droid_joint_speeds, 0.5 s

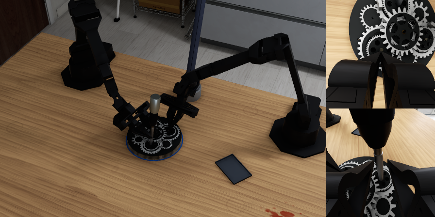R joints 50 20 111 104 23 56, 344 -7 86, 20 82 -53, 98 -20 6, 26. L joints 76 22 99 -26 47 -90, 241 24 43, 37 -16 -92, -4 -99 16, 0. Camera 1323 502 1231, -66 -31 -68, -41 91 -1

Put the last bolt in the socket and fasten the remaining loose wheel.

[0.05, -0.04, 0.06, 0.26, -0.14, -0.13, 0.98, 0.00, 0.00, 0.00, 0.00, 0.00, 0.00, 1.00]
